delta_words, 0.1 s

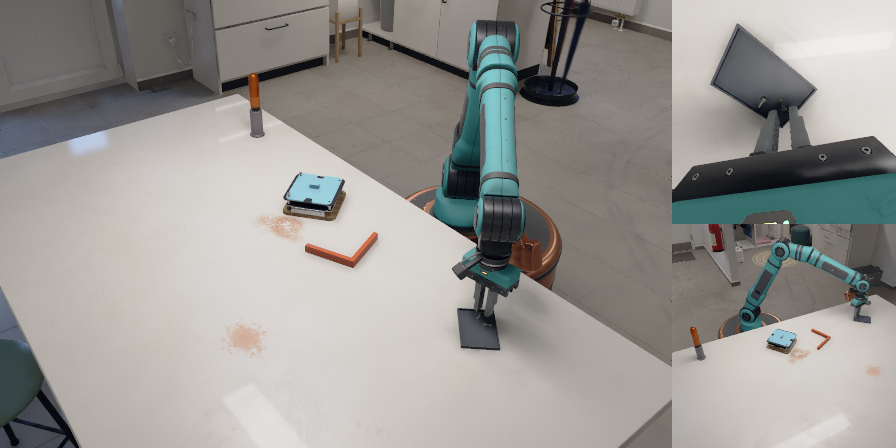R 312 905 1008, 0 100 0, -71 0 71, 15. Base. Camera 1691, 0 57 82, 100 0 0

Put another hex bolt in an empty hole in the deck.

R left 1 down 5 ccw 1 B500500500
